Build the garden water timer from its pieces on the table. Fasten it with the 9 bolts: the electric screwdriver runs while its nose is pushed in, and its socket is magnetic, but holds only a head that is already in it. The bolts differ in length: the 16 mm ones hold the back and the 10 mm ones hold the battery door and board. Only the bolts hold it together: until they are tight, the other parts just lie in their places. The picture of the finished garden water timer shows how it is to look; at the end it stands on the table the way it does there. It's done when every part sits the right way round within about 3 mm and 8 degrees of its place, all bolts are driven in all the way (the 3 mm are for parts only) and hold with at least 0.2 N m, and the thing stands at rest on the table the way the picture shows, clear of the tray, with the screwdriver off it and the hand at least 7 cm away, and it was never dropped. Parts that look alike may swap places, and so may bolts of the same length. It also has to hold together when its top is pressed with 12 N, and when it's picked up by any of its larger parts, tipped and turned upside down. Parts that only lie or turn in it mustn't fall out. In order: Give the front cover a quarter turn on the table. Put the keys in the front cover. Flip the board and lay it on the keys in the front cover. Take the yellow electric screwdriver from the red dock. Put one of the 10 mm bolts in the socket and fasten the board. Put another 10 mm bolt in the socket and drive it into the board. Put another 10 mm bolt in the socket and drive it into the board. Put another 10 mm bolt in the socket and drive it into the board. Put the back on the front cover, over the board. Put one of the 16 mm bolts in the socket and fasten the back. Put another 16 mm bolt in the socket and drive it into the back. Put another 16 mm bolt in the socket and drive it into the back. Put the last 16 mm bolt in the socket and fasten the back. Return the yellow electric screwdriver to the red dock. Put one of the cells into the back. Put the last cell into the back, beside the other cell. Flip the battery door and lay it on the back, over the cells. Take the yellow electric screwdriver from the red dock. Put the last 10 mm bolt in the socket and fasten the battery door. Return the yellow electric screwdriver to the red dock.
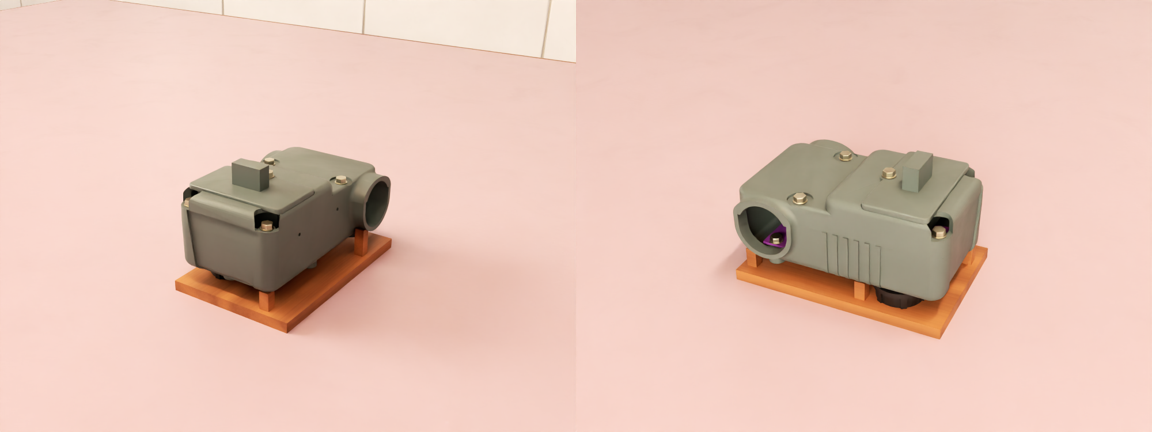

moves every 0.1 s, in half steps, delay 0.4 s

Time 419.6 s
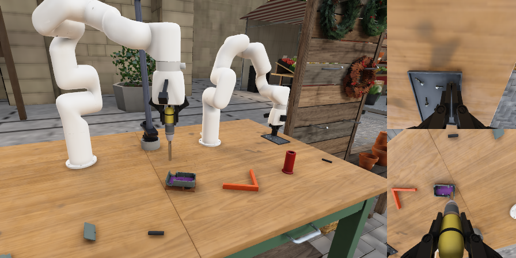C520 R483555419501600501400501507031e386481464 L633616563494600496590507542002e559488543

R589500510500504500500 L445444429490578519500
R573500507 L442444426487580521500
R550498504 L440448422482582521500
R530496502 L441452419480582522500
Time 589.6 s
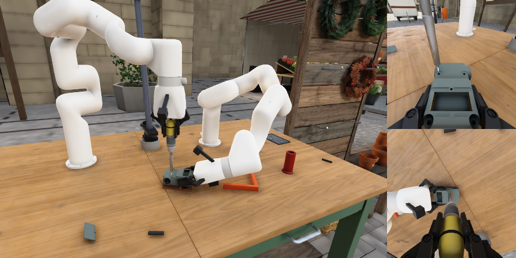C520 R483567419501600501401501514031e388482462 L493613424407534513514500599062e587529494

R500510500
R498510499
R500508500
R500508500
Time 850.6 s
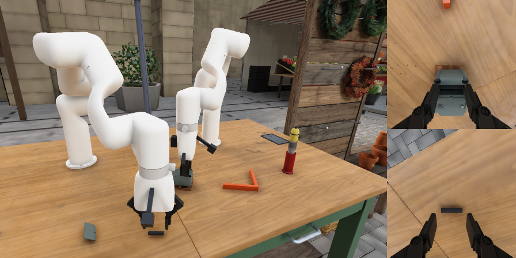C520 R478614366500600500400500501053e409501427 L497605425500600500486500401050e536487504

R500500500 L545468497
L573480496
L591492495
L604502496
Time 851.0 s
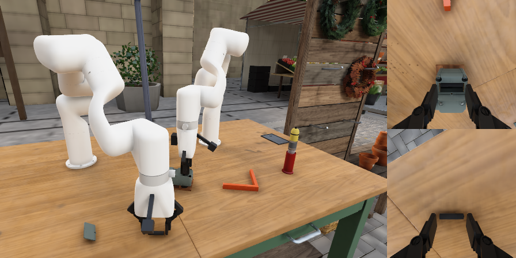C520 R478618366500600500400500501053e410502426 L497602425500600499486499401050e535486507

L605502499
L607502504
L601500508
L600500516
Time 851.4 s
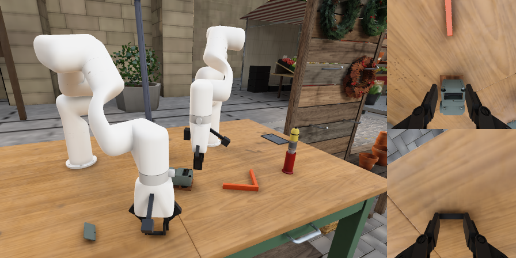C520 R478618366500600500400500501042e410502426 L511597424500600500486499401050e532483514

L602500521
L596502524
L589504525
L565502521
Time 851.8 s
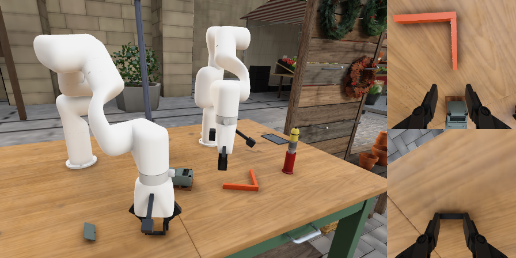C520 R478618366500600500400500501042e410502426 L533598425500600500486500401050e533483516

L541500515
L517498507
L507500503
hold
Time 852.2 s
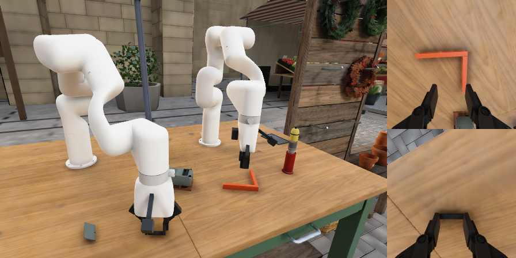C520 R478618366500600500400500501042e410502426 L554598430500600500486499401050e534482518

hold
hold
hold
hold
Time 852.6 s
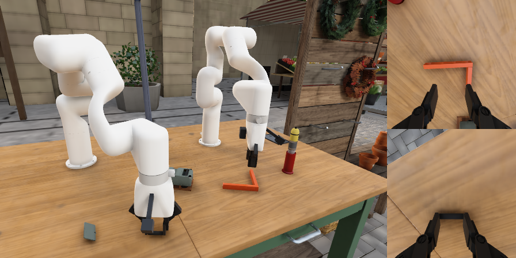C520 R478618366500600500400500501042e410502426 L559598432500600500486500401050e534482519

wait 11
R500496500
R500482500
R503464503500504500500
R513448514500516500500
R525442534502532501500
R541444561500554500500
R549452579500572500500
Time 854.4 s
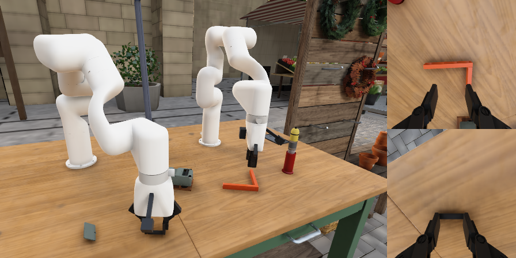C520 R477616366500600500400500501042e409501426 L559598432500600500486500401050e534482519

R549468590502578501500
R544474590500582500500
R540482595500582500500
R538486601500582500500
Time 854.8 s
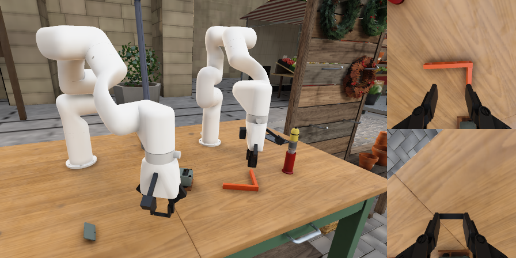C520 R483605373501600500403501525042e408496433 L559598432500600500486500401050e534482519

R534490599500584500500
R528500599501582503500
R524508597502576501500
R521510589500566500500
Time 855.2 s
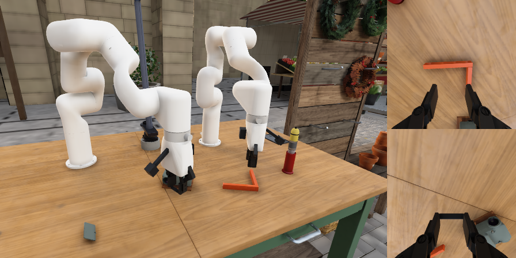C520 R492599393501600500434500575042e410492443 L559598432500600500486500401050e534482519

R513510562500548500500
R507506540500532500500
R504502517
hold
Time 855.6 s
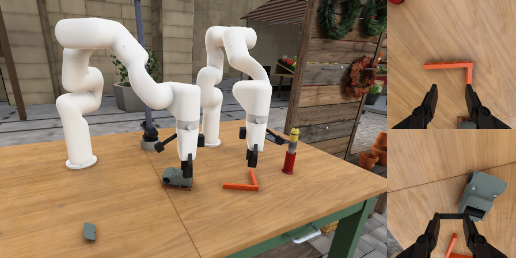C520 R498598415500600500488500599042e410490451 L559598432500600500486500401050e534482519

R500502500502500501500
hold
hold
hold
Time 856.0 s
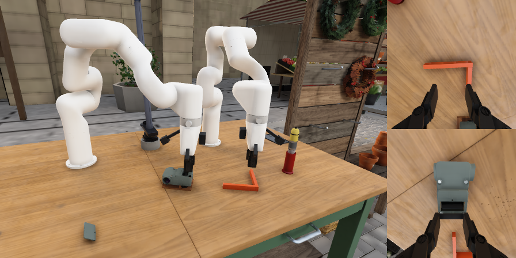C520 R500600424500600500514500599042e411490454 L559598432500600500486500401050e534482519

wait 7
R500498500498502499500
hold
R500500500500500500500
hold
hold
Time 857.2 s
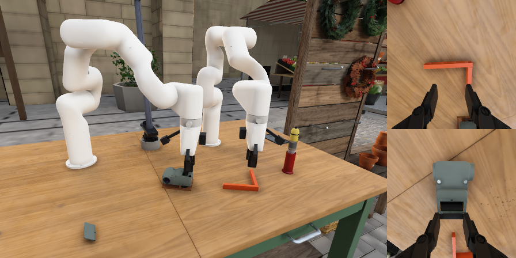C520 R500600424500600500514500599042e411490454 L559598432500600500486500401050e534482519

hold
hold
hold
hold
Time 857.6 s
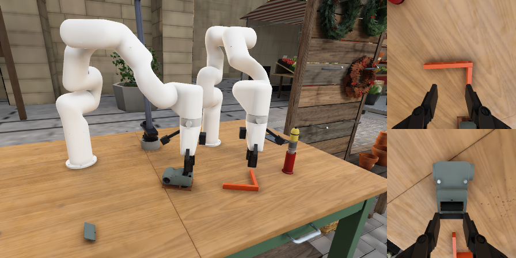C520 R500600424500600500514500599042e411490454 L559598432500600500486500401050e534482519

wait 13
R496502500
R491506501
R491506501
R491504501
R493502501
R490506502500502500500
R490506502
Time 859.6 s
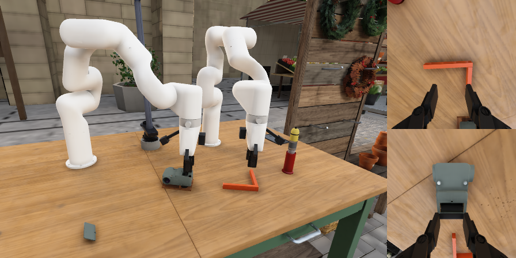C520 R499601424500600500514500599042e411490454 L559598432500600500486500401050e534482519

R490508502
R493508501
R497510501
R502508501
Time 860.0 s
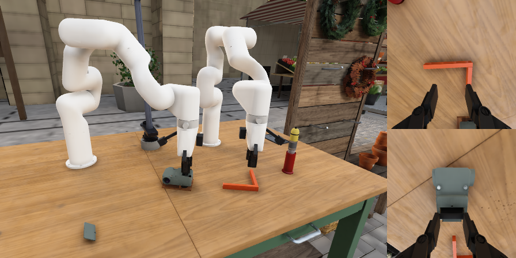C520 R497602424500600500515500599042e410489455 L559598432500600500486500401050e534482519

R502512501
R500498500
hold
hold
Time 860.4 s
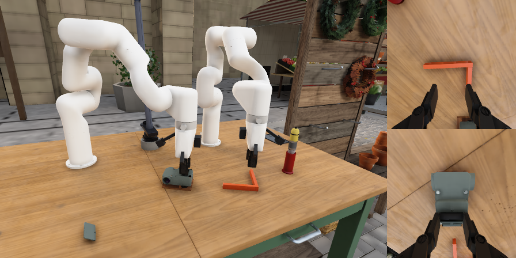C520 R496603425500600500515500599042e409489455 L559598432500600500486500401050e534482519

hold
hold
hold
R500500500
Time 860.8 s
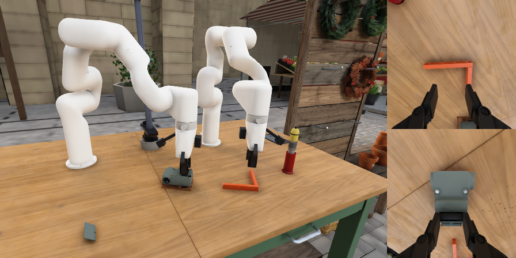C520 R496603425500600500515500599042e409489455 L559598432500600500486500401050e534482519

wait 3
R500498500
hold
R502500501
R502506501
R499510502
R499510502
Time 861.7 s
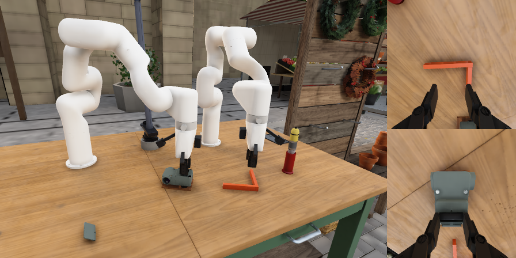C520 R496603425500600500515500599042e410489455 L559598432500600500486500401050e534482519

R500508500
R502506501
R500500500
hold
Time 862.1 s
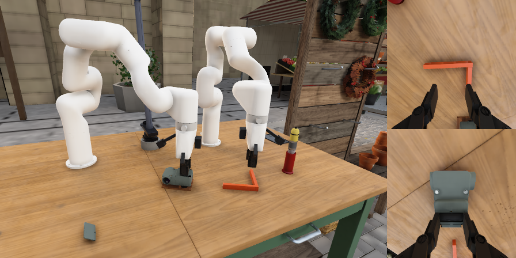C520 R496604425500600500515500599042e410489455 L559598432500600500486500401050e534482519

hold
hold
hold
hold
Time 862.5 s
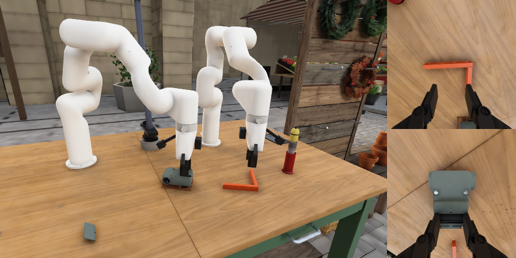C520 R496605425500600500515500599042e410490454 L559598432500600500486500401050e534482519

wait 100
R500500500498500499515
R500500500498500499508
hold
hold
hold
hold
